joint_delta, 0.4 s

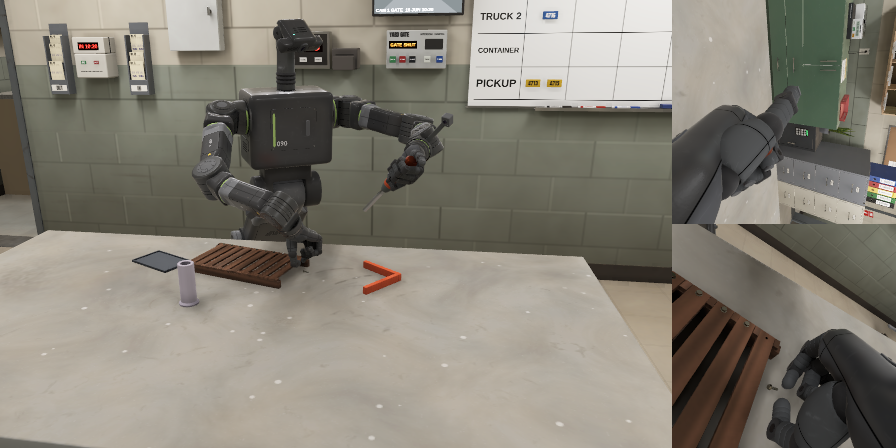R joints 70 19 -63 47 99 -98 -104, 528 -132 29, -3 5 -100, -62 78 6, 3, tips 18 34 107, 18 60 108, 7 43 74, -10 40 66, -21 39 59. L joints 89 18 -79 48 139 -24 72, 759 3 351, 21 -94 27, -79 0 62, 0, tips 67 -94 79, 22 -45 76, 5 -40 72, -12 -40 71, -30 -51 77. Torso joints 249. Base. Camera 1905 -591 618, -88 36 -31, 38 93 -1

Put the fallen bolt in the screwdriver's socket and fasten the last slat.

R490499500509496510504499i500501500m500500500r500500500l500501501 L503500496500499499504500t498498500i499500497m500499496r500500497l500500499 B500500500
